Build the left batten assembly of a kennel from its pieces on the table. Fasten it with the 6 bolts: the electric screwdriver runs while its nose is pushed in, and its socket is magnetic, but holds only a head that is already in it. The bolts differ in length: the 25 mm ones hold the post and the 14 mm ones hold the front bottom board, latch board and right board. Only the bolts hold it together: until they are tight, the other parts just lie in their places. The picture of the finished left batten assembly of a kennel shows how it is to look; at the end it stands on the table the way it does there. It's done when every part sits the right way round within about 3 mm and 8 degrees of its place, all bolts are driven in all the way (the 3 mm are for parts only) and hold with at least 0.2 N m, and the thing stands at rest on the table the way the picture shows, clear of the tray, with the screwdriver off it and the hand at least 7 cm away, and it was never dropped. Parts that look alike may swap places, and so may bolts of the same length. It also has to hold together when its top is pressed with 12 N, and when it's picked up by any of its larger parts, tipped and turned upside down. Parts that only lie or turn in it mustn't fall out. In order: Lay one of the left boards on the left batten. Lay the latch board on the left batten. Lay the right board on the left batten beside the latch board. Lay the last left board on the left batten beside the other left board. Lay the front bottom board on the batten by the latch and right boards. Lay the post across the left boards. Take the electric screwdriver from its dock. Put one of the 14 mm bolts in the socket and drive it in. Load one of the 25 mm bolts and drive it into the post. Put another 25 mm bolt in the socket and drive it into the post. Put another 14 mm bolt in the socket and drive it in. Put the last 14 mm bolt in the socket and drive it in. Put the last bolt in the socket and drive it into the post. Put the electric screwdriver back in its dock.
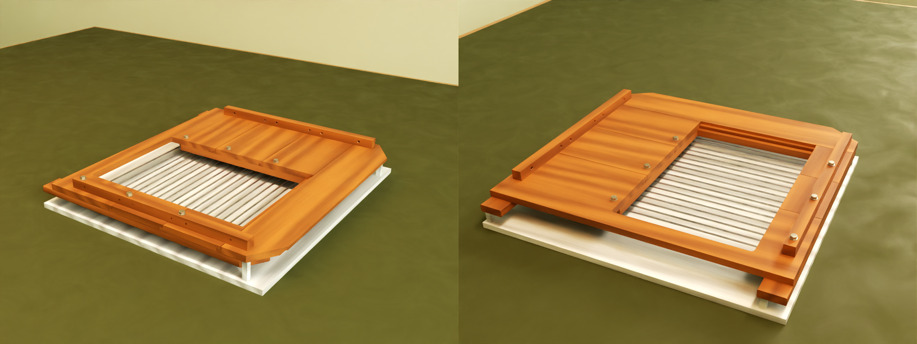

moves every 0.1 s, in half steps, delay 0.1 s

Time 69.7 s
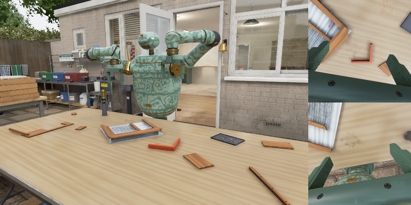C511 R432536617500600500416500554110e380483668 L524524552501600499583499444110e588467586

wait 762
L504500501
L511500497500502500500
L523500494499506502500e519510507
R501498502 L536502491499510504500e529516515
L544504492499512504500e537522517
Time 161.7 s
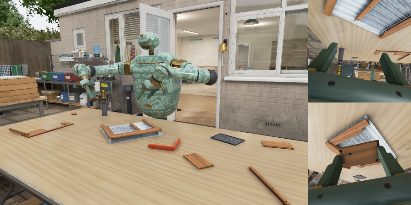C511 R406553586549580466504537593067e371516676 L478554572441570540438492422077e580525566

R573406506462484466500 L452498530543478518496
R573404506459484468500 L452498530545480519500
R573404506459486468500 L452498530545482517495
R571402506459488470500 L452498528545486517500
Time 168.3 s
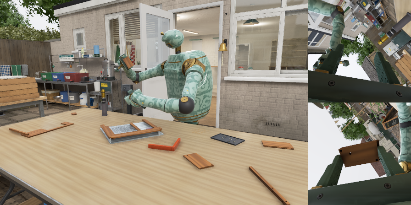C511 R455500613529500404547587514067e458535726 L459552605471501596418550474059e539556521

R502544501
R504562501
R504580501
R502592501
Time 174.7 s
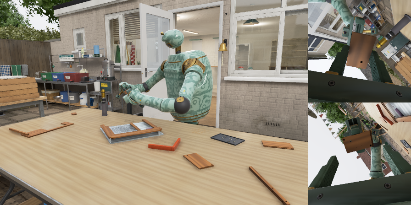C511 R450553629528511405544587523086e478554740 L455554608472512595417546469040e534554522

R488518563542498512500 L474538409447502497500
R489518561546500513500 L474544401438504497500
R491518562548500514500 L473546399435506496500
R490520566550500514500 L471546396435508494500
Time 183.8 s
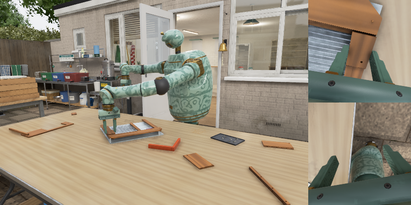C511 R439567686500600500522500598086e471517752 L437596536499600499409499459040e508531529

L502502499
L503502497
hold
L501506498500500500500
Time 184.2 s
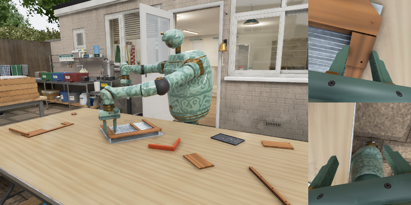C511 R439567686500600500522500598086e471517752 L437597535499600499409499459040e508531528

hold
hold
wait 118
L502502501500500500515
hold
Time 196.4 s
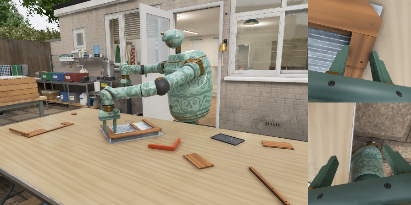C511 R439567686500600500522500598086e471517752 L437597535499600499409499459052e508532529

hold
hold
L500494500
L500486500
L500472500
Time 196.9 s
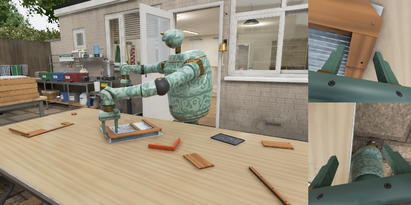C511 R439567686500600500522500598086e471517752 L437597535499600499409499459055e508531528

L502458499
L510450495500500500504
L522452488e521470471
L540462476
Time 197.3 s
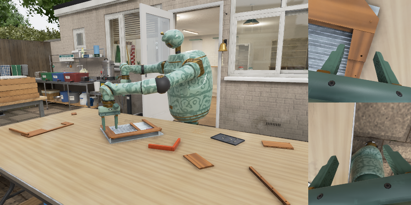C511 R439567686500600500522500598086e471517752 L438588534499600499409499459059e510526524

L560476463
L576486451
L586496446
L591500443502502499505
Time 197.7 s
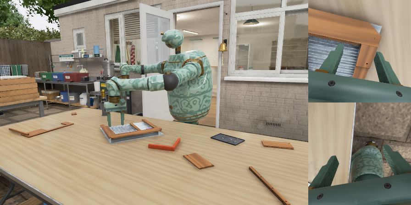C511 R439567686500600500522500598086e471517752 L451584526499600499409498459059e525524514

L592502439
L593500437500502500508
L590500438
L590500438501500498503
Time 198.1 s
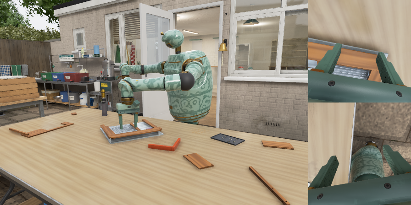C511 R439567686500600500522500598086e471517752 L470584514498600499408498460067e544522506

L592500441
L591502443501502498500
L591504443
L592502441500500500505
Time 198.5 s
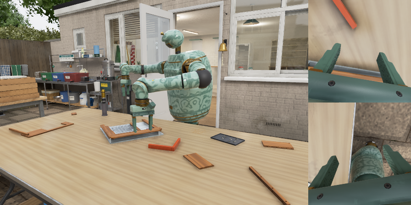C511 R439567686500600500522500598086e471517752 L489584502499600500408499461070e563518504

L589500442500500500500
L587498444500502500503
L587500444
L591502443501500498503
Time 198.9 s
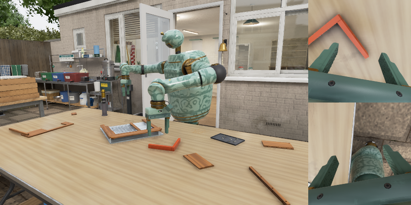C511 R439567686500600500522500598086e471517752 L508585490498600500408498462078e578512505

L594502441501500498500
L592502441
L589504442500502500500
L584510447500502500504e537490515
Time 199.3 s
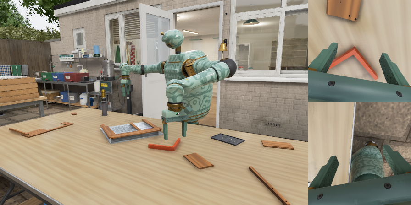C511 R439567686500600500522500598086e471517752 L527585478499600500407499462081e589507508

Re500494500 L572518452
L552524463
L532530476
L517534490
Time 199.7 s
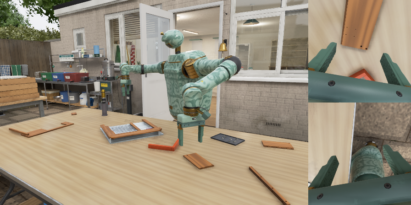C511 R439566686500600500522500598086e471517752 L541589469499600500407499463085e592506509

L505526495
L502516499
hold
hold
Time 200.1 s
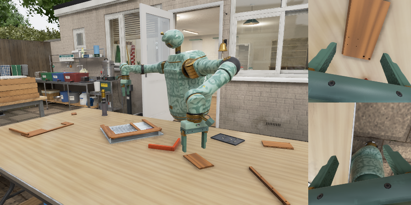C511 R439567686500600500522500598086e471517752 L542595468499600500407499463085e591507509

hold
hold
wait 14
L500502500500500500503
L500512500
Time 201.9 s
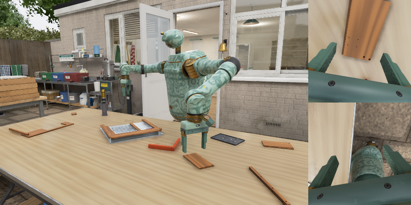C511 R439567686500600500522500598086e471517752 L542595468499600500407499463088e591507509

L501522498500500500493
L501534498
L500538500
L500530500
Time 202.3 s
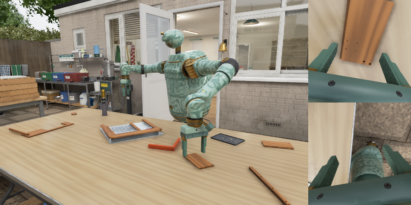C511 R439567686500600500522500598086e471517752 L542601468499600500407499463081e588509508

L500516500
L501506498
hold
hold
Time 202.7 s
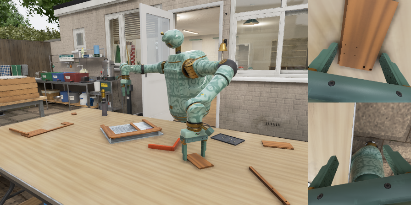C511 R439567686500600500522500598086e471517752 L542604467499600500407499463081e587510507

L502498501500500500482
hold
hold
L500500500
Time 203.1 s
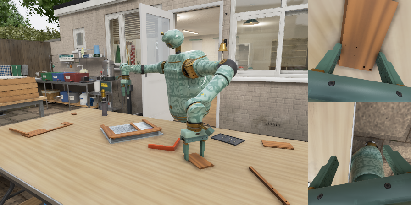C511 R439567686500600500522500598086e471517752 L542604468499600500407499463067e587510507

hold
L499500502500500500496
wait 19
L500498500
R504498495496500499500 L502492501
R506498487492500498500 L502480501
R509496476485500496500 L502464501
R510494463475500493500 L501452502500498500500e524490509
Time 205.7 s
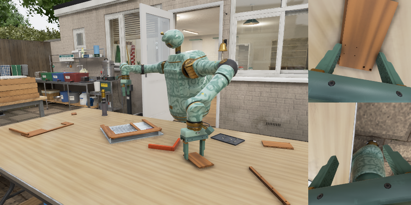C511 R439566684501600496522504598086e471517752 L542601468499600500407499463067e588508508

R514490452467502491500 L494444515504494501500
R516490444462500489500 L485442531508488502500
R518488438460500488500 L473450552516482502500
R518484438460500488500 L460458568522474502500
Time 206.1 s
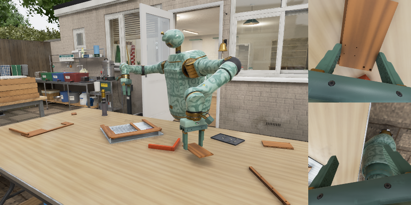C511 R442565674508596473523525594086e473521753 L540589472498600503410499457067e593506510

R518482437458500488500 L451470586527468501500
R518482438458500488500 L447478599530464502500
R519482441458500488500 L445478605533464501500
R519480441458500488500 L443476604534464499500
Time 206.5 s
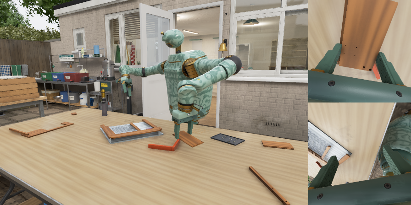C511 R446561661516583447526548583086e474526753 L529583490493598521422508438067e592505510

R520478439458500488500 L441476604534464497500
R518478438458500488500 L444478602537464496500
R517480440458500488500 L444478602538464492500
R516480442459502490500 L444478602536464491500
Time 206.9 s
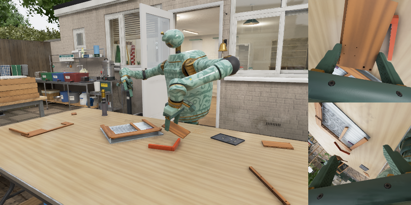C511 R450557649523562425532568566086e475533751 L517578511487590541441526424067e588506508

R516478442459502490500 L444480602536466490500
R518478443458500488500 L444480602537468488500
R516478442458500488500 L442478602537470486500
R516480444460500488500 L444476602538470484500
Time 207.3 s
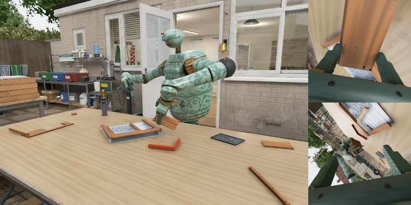C511 R454553637527536411538581544086e476543747 L504574532483579559463550422067e582510506

R517480449462500489500 L444474602538472484500
R517482455463500490500 L444472602538472482500
R512486464471500492500 L442472600539474480500
R508490473479502494500 L442472600539476480500
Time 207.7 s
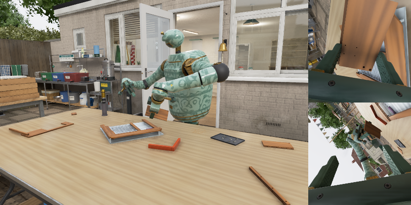C511 R457549626529509405545587521086e478555740 L492568552478564574486573433067e573516504

R504492485487502496500 L442472600540478478500e440530498
R505496495494500498500 L444470601540480476500
L442470600540482476500
R502498501 L442472602541482474500
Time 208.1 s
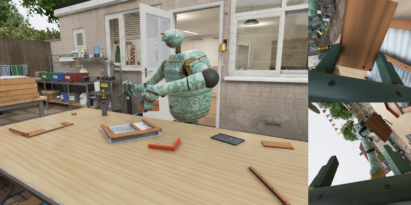C511 R458548624529500404547587514086e479558738 L480562573476545586507589455067e559523504

L442474600541484474500e430556518
L445474599539486474500e435570525
L447474597539488472500e438582536
L447472597541490472500e439586547
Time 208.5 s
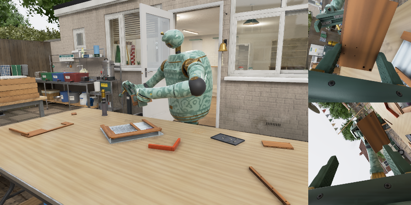C511 R458548624529500404547587515086e479558738 L468557593474525593528594483067e545536509

L450474588538492476500e445582553
L456480575534494476500e453576555
L466486555524496482500e467560549
L477490537516498488500
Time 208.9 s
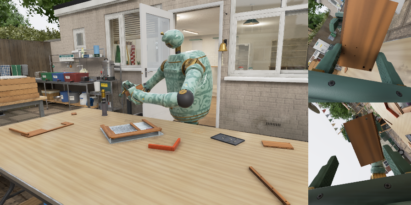C511 R458548624529500404547587515086e479558738 L458552610473506596545589508067e535551520

L488494521510498495500e489526524
L495498509505498497500
hold
hold
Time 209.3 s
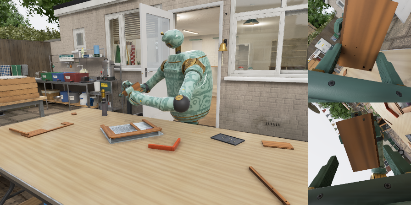C511 R458548624529500404547587515086e479558738 L455551613472501596548587513067e534554523

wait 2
B500500501
B500499507
B501498518
B502497530
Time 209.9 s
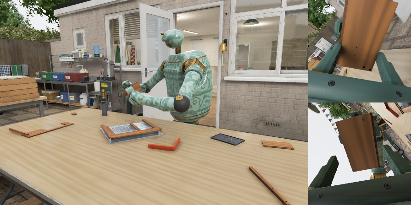C511 R458548622530500405547587515086e477558736 L456552612470501595548587514067e536554522

B502495542
B502494553
B503493562
B504492569
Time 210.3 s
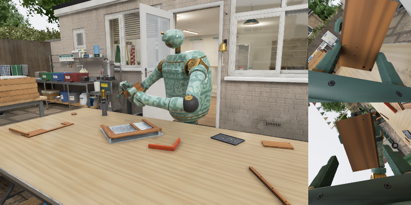C511 R461548610542500409545587521086e463558724 L460551600458501591546587520067e553554521

B504492575
B504492579
B505491580
R502498501498500499500 B505491579
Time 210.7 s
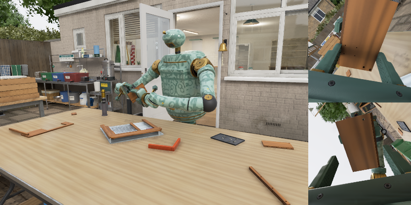C511 R468548590561500421539587531086e445558702 L470552580439501579540587530067e578554524

B504491577
B503492572
R502498501 B503493565
B503494556
